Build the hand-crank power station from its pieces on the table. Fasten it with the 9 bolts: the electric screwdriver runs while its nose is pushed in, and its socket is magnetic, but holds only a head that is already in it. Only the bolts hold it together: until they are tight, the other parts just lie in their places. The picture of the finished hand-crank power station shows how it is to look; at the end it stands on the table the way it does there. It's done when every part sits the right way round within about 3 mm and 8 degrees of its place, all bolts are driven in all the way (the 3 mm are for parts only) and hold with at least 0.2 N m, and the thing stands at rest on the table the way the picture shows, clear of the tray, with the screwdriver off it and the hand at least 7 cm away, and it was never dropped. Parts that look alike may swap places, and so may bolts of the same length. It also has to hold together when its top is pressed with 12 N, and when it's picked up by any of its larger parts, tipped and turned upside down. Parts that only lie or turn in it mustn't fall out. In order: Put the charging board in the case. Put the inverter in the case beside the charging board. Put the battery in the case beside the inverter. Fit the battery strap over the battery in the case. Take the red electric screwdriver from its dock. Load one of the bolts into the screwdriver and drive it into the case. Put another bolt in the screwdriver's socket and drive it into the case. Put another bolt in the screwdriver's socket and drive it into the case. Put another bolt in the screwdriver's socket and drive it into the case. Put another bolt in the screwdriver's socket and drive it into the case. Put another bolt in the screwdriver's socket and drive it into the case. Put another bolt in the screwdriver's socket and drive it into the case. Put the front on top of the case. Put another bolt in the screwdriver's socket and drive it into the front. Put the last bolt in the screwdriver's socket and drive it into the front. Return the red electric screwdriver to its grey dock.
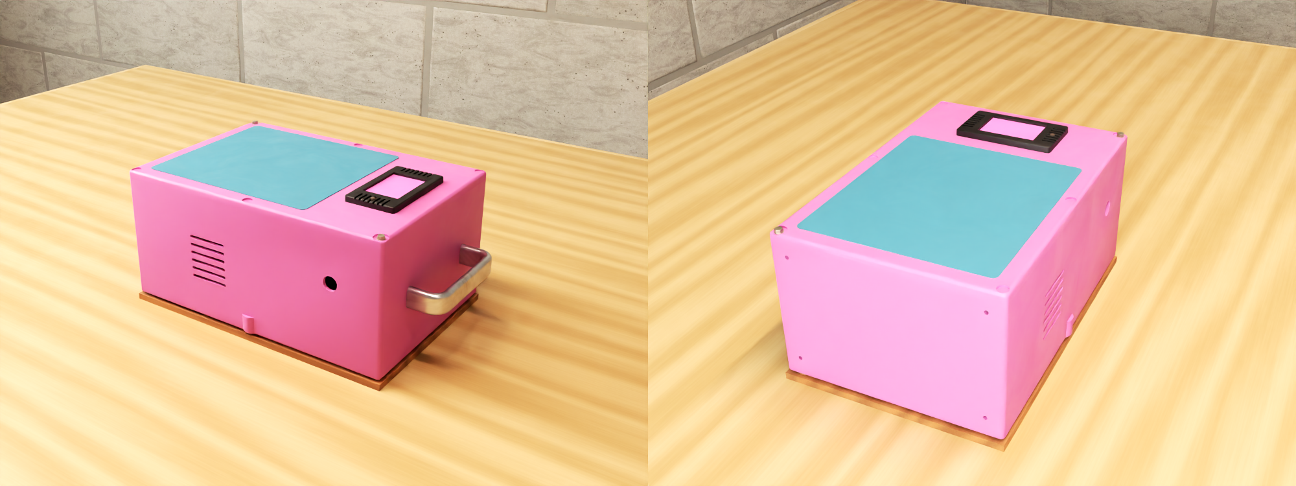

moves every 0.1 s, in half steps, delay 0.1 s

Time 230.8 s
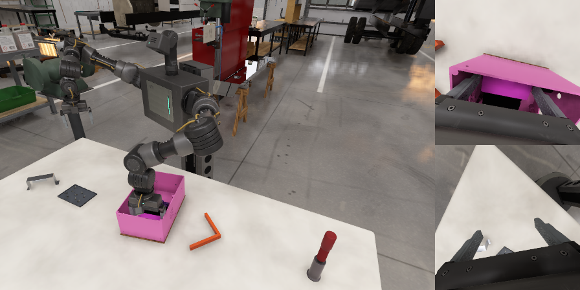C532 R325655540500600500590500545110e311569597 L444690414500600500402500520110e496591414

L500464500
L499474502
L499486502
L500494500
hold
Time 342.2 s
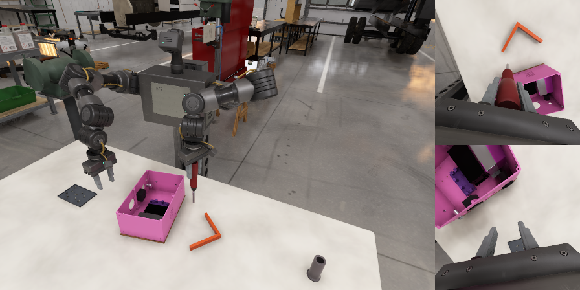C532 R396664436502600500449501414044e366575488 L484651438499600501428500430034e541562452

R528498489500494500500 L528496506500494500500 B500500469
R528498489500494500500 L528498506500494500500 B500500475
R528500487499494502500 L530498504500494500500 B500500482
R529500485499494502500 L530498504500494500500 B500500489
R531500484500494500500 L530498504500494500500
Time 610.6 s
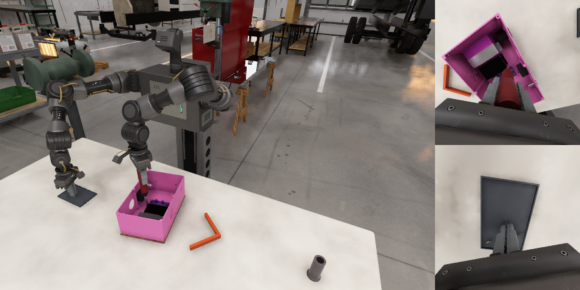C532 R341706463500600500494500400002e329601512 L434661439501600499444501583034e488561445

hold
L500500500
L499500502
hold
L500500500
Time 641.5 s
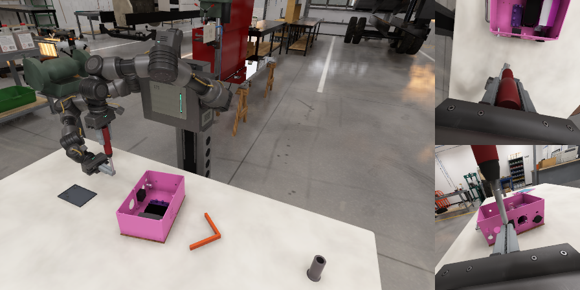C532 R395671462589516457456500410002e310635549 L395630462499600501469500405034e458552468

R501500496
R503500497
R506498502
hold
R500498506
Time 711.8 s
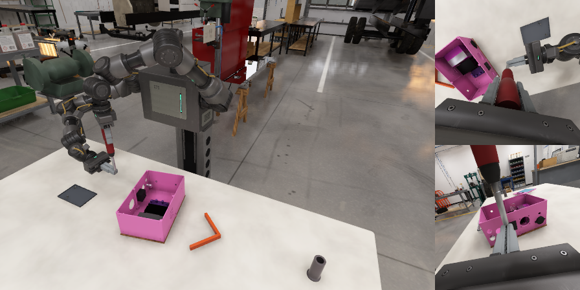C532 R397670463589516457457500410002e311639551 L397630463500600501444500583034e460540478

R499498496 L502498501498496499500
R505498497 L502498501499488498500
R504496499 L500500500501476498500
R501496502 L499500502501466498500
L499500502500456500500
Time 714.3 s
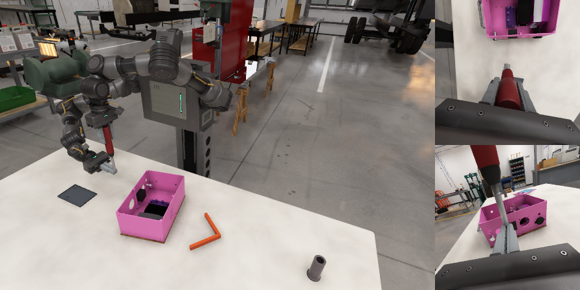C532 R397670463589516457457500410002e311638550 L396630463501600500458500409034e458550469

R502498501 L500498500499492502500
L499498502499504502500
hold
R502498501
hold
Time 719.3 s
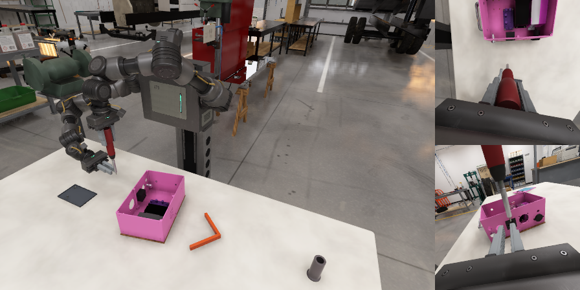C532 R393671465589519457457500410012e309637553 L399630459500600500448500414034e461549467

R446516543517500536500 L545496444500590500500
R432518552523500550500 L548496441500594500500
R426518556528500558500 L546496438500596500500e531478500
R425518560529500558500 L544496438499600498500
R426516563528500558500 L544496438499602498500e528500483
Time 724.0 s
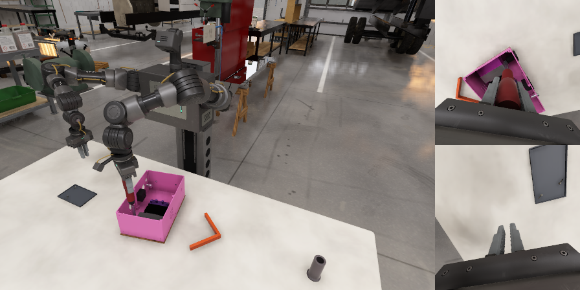C532 R342680504500600499457499410012e306590548 L427656421502600499444502583034e480564446

hold
hold
hold
hold
hold
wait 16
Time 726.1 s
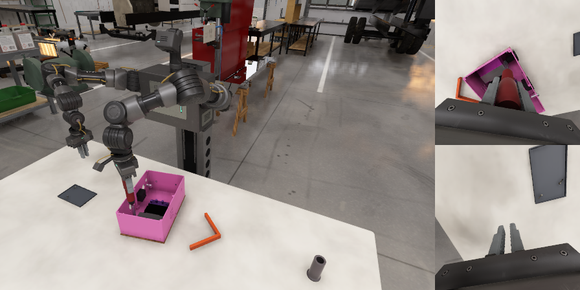C532 R342680504500600499457499410012e306590548 L427656421502600499444502583034e480564446

hold
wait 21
L502498501
L504502501
L506508502
L508516502
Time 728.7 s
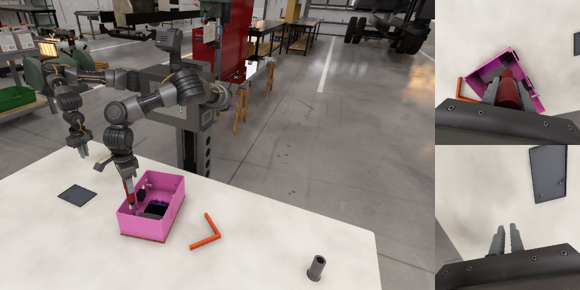C532 R342680504500600499457499410012e306590548 L427657421502600499444502583034e481564445

L508518502
L506514502
L502508501
L502504501
L500502500
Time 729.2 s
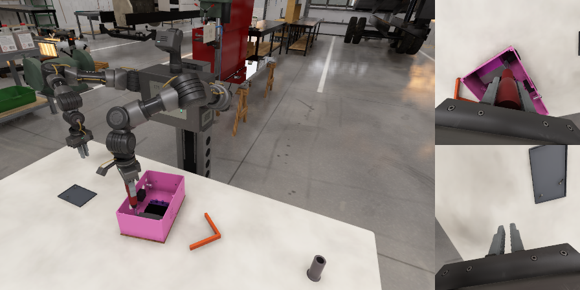C532 R342680504500600499457499410012e306590548 L428661421502600499444502583034e482567444

L500502500
hold
L499500502
L499500502
hold
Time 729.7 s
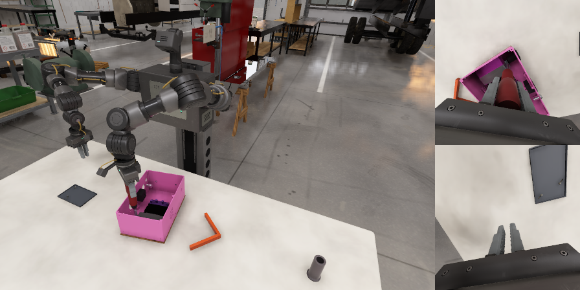C532 R342680504500600499457499410012e306590548 L428662421502600499444502583034e482567444

L500500500
L500500500
L500502500
L499502502
L501502502
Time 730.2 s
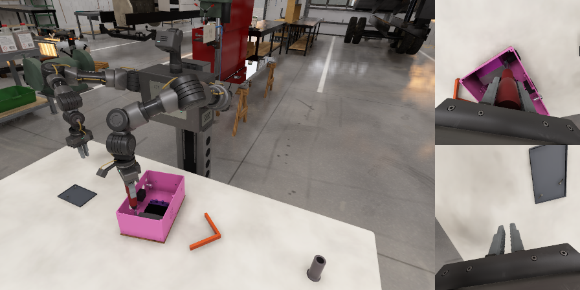C532 R342680504500600499457499410012e306590548 L428662421502600499444502583034e481568444

hold
hold
hold
hold
L500498500
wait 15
L500498500
L501500498
hold
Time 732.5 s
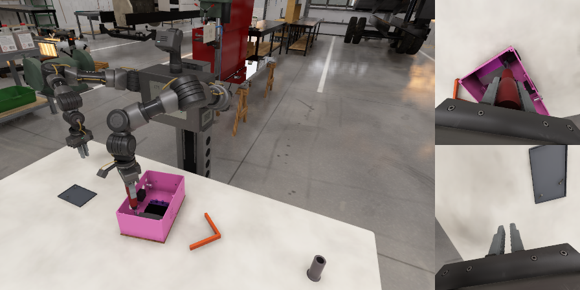C532 R342680504500600499457499410012e306590548 L428663421502600499444502583034e481568443

L500500500
L500500500
L502500501
L501500502
L499500502
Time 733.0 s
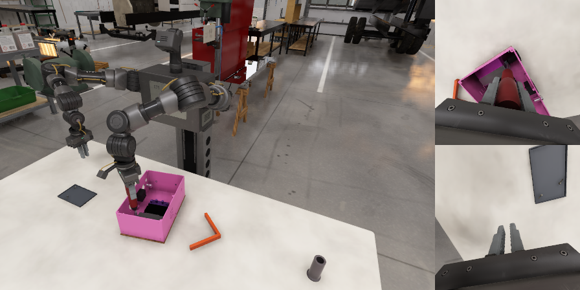C532 R342680504500600499457499410012e306590548 L428663421502600499444502583034e481569443

L500500500
L500500500
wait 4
L499502502
hold
hold
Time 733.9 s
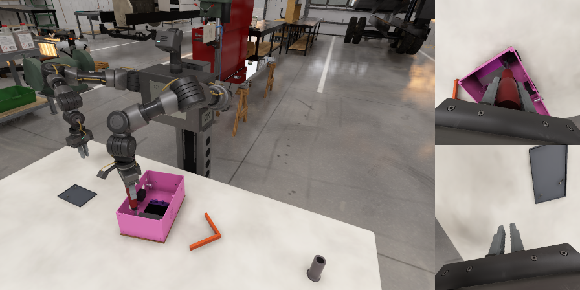C532 R342680504500600499457499410012e306590548 L428664421502600499444502583034e481569443

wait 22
L500500500
L501498498
L501496498
L501494498
hold
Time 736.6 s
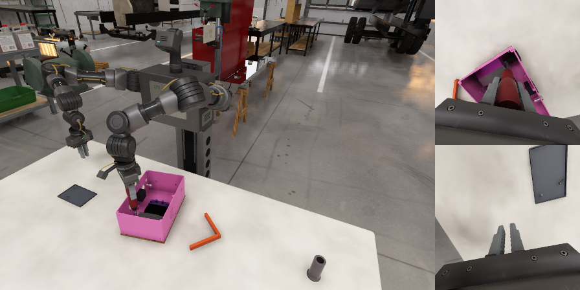C532 R342680504500600499457500410012e306590548 L428664421502600499444501583034e481569443

L500494500
hold
hold
hold
L500500500
hold
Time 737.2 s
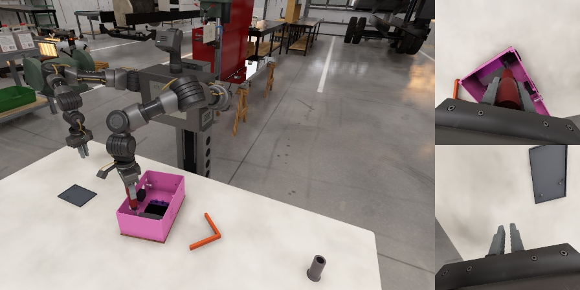C532 R342680504500600499457499410012e306590548 L428663421502600499444501583034e481569443

L499500502
L499500502
L500502500
hold
hold
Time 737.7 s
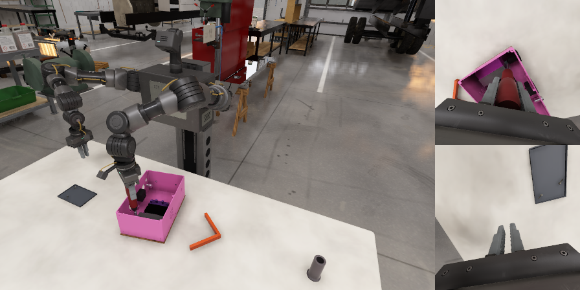C532 R342680504500600499457499410012e306590548 L428664421502600499444502583034e481569443

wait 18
L500500500
L500502500
hold
L500504500
L500506500
L500508500
hold
L500506500
L500508500
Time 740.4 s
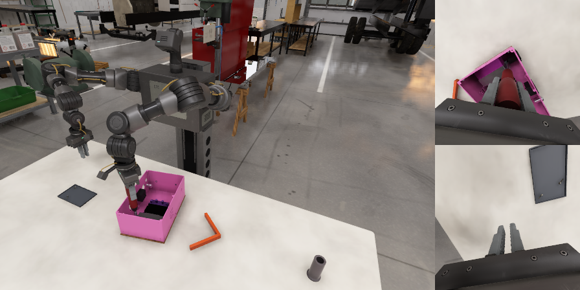C532 R342680504500600499457499410012e306590548 L428664421502600499444502583034e481569443

hold
L500508500
hold
hold
L501508498
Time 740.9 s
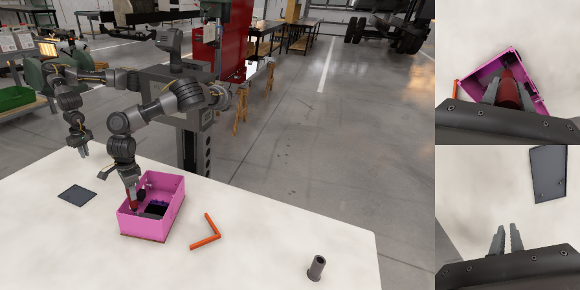C532 R342680504500600499457499410012e306590548 L428665421502600499444502583034e481570443

hold
hold
L500506500
hold
hold
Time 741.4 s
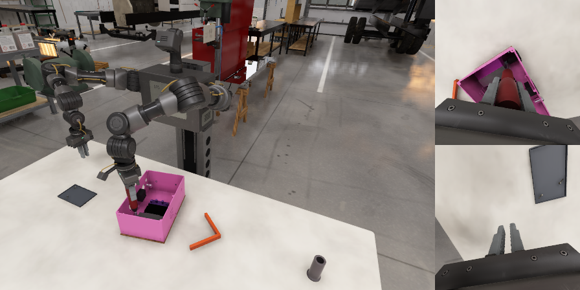C532 R342680504500600499457499410012e306590548 L428665421502600499444502583034e481570443

hold
L500506500
hold
hold
hold
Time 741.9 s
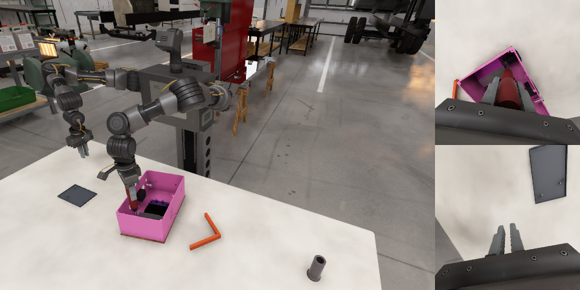C532 R342680504500600499457499410012e306590548 L428665421502600499444502583034e481570443

hold
hold
hold
hold
hold
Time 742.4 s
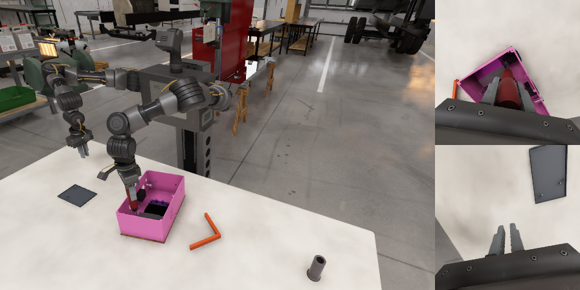C532 R342680504500600499457499410012e306590548 L428665421502600499444502583034e481570443

hold
hold
hold
hold
L500506500
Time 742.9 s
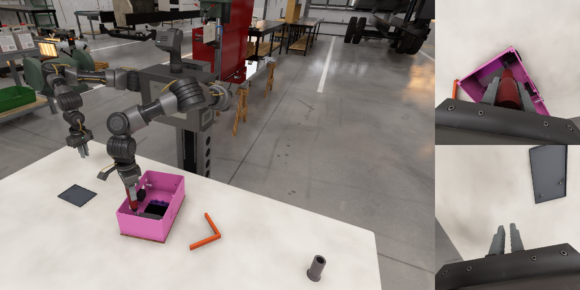C532 R342680504500600499457499410012e306590548 L428665421502600499444502583034e481570443

hold
L502508501
hold
hold
hold
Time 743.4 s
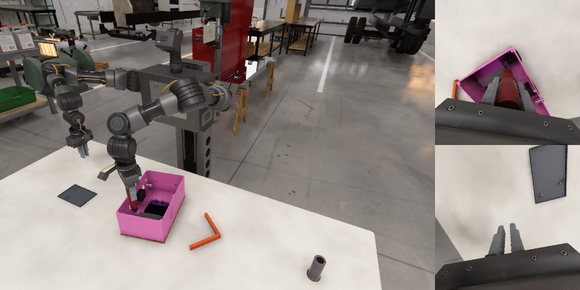C532 R342680504500600499457499410012e306590548 L428665421502600499444502583034e481570443

hold
L500506500
L498506499
hold
hold
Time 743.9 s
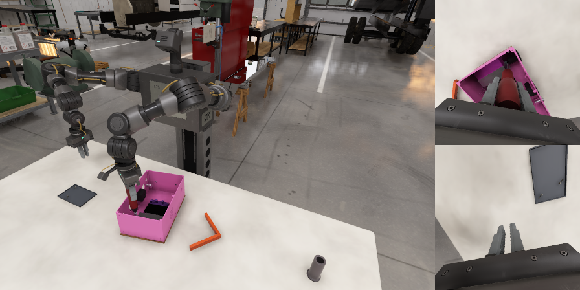C532 R342680504500600499457499410012e306590548 L428665421502600499444502583034e481570443

hold
hold
L500506500
hold
hold
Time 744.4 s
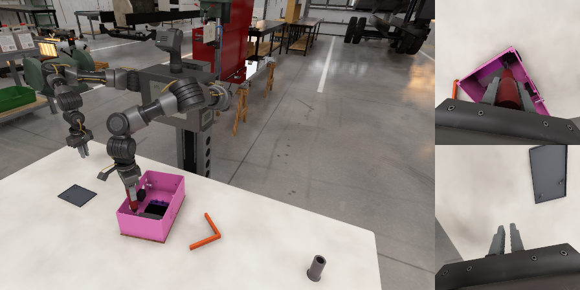C532 R342680504500600499457499410012e306590548 L428665421502600499444502583034e481570443

L500508500
hold
hold
hold
hold
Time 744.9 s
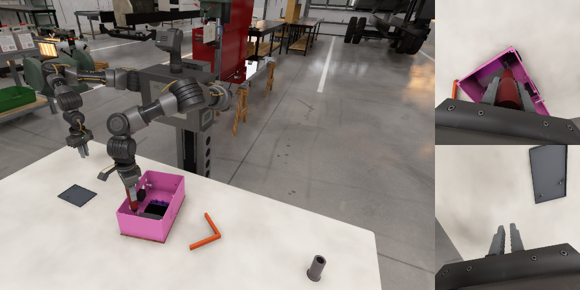C532 R342680504500600499457499410012e306590548 L428666421502600499444502583034e481570443

hold
hold
hold
hold
hold
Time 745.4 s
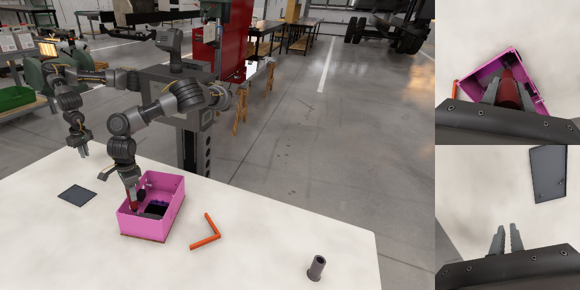C532 R342680504500600499457499410012e306590548 L428666421502600499444502583034e481570443

hold
hold
hold
hold
hold
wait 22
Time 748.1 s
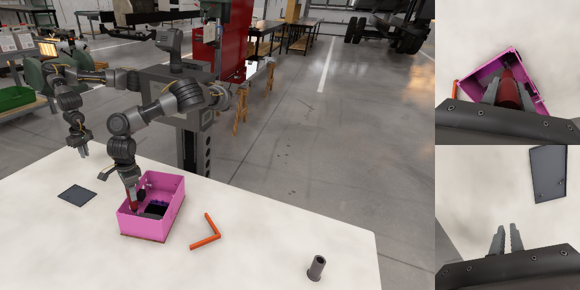C532 R342680504500600499457499410012e306590548 L428666421502600499444502583034e481570443

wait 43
R501492498 L500504500
R501484498e504476501 L500500500
R499468498e507458504 L500494500
R496454499e509446507 L500486500
R498444499e511442511 L501470502
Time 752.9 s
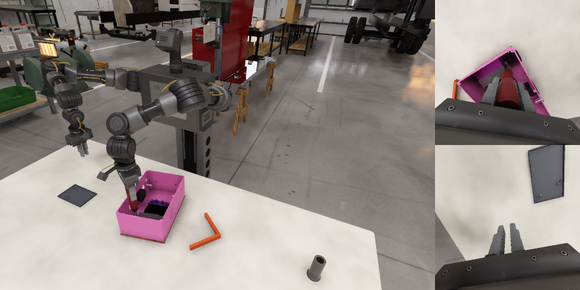C532 R342676504500600499457499410012e307586548 L428665421502600499444502583034e481570443

R500444500 L499450502
R501458502 L499430504
R499474502 L498412501
R500488500 L496406499
R500496500 L498408499
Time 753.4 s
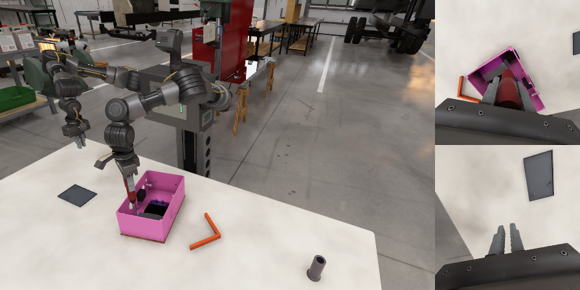C532 R342665504500600499457499410012e308576551 L428651421501600499444501583034e482562446

L506412502
L519422507
L540442513
L562462517e565462504
L585480524
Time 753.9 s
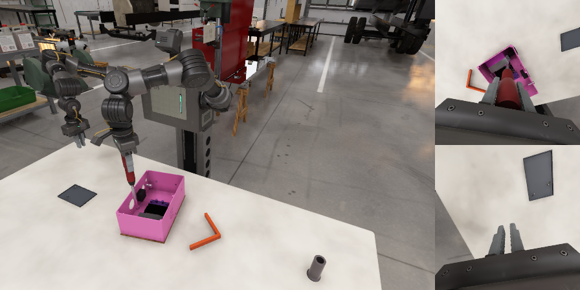C532 R341664504500600499457499410012e309576551 L431631422502600499444502583034e486550453

L599490532
L604496535502500501500
L600498534
L599500532502500501500e606496509
L600500528502500501500
